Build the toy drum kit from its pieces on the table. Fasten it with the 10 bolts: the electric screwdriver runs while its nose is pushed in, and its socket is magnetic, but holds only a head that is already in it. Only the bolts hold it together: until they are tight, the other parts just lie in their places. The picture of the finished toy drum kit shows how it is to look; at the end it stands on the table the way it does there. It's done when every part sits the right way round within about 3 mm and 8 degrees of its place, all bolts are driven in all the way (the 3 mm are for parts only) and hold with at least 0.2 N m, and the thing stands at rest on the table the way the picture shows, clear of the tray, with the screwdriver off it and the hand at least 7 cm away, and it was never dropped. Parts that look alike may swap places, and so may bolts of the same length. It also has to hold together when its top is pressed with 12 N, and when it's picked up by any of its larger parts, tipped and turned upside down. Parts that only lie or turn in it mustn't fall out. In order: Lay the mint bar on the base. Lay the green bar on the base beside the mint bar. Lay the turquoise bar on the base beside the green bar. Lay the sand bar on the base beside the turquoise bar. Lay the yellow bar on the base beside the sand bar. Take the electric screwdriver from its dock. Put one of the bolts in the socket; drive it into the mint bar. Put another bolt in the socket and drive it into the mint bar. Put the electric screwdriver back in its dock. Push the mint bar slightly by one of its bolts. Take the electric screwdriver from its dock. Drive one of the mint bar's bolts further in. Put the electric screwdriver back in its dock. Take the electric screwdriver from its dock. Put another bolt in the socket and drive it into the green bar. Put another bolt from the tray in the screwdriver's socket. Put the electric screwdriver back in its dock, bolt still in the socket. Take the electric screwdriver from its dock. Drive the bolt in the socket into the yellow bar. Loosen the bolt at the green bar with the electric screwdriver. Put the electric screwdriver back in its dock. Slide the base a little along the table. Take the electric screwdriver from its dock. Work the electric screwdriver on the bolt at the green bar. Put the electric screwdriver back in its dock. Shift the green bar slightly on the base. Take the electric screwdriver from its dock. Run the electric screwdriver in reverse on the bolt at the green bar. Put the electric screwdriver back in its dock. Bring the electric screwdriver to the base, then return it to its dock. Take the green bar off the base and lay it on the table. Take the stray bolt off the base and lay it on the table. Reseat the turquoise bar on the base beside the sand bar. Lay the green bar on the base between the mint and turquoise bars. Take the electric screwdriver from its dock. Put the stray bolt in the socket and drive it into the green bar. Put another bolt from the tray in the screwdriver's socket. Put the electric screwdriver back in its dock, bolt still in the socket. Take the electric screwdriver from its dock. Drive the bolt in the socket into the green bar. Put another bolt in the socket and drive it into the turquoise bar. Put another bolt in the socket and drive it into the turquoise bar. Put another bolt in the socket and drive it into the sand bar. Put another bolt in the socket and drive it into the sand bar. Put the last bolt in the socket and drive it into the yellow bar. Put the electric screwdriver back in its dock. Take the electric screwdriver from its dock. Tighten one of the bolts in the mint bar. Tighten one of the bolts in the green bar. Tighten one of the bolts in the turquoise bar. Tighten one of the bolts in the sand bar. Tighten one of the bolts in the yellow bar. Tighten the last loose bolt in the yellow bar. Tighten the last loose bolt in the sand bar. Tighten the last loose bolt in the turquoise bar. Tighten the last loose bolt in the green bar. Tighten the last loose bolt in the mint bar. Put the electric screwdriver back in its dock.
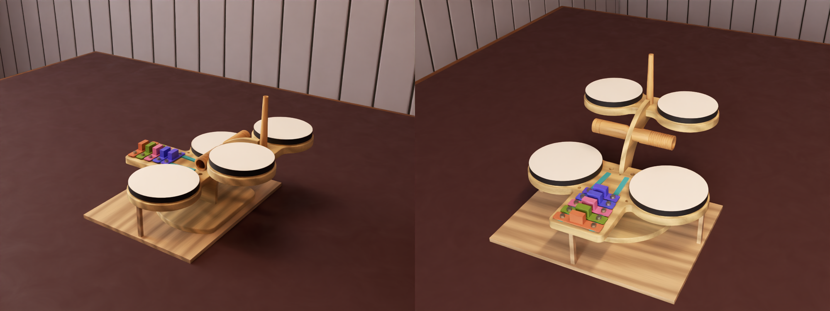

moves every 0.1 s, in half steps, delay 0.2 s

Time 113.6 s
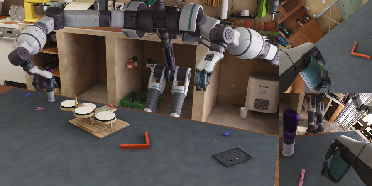C521 R375667675499600500599501511000t524544632i527572634m509554583e367578769 L568627586500600500554500584011t524464632i526419635m509446593e673606670

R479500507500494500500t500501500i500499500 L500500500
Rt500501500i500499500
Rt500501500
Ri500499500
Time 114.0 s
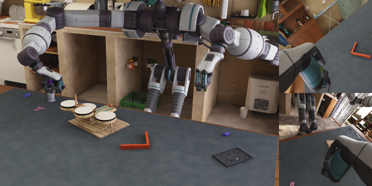C521 R375667675499600501599501511000t524545632i527571634m509554583e367579770 L569627586500600500554500584011t524464632i526419635m509446593e673606670

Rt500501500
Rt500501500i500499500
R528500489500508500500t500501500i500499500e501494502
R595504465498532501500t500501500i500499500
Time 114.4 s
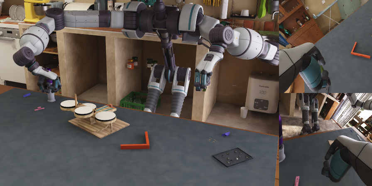C521 R375667675499600501599501511000t524546632i527571634m509554583e367579770 L568627586500600500554500584011t524464632i526419635m509446593e673606670

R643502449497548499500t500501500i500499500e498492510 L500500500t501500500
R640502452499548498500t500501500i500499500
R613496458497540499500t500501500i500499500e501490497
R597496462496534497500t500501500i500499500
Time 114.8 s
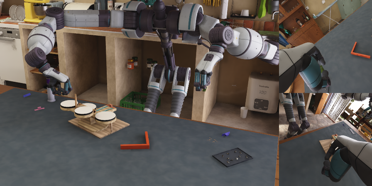C521 R398668667499600501599502484000t524547632i527569634m509554583e367578770 L568628586500600501554500584011t524464632i526419635m509446593e673607670

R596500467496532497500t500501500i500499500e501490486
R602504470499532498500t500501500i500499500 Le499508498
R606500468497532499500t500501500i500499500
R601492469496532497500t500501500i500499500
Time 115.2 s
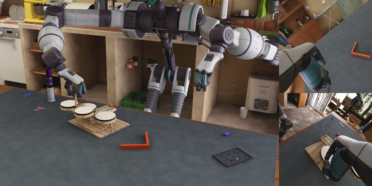C521 R418669660499600502592502461000t525548632i527568634m509554583e367575766 L568628587500600501554499584011t525464632i526419635m509446593e673608670

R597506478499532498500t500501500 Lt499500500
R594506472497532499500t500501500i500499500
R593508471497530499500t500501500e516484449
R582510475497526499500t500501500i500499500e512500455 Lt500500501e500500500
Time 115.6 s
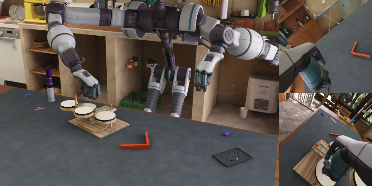C521 R439668653499600501580502441000t525549632i528568635m509554583e370569758 L568627586500600500554500584011t524464632i526419635m509446593e673607670

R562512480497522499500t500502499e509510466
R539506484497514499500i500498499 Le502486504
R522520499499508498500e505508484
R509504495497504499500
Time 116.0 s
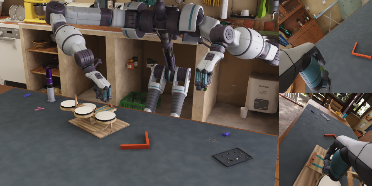C521 R452671649500600501570501429000t525550632i528567635m509554583e372569749 L568627586500600501554499584011t524464633i526419635m509446593e673607670

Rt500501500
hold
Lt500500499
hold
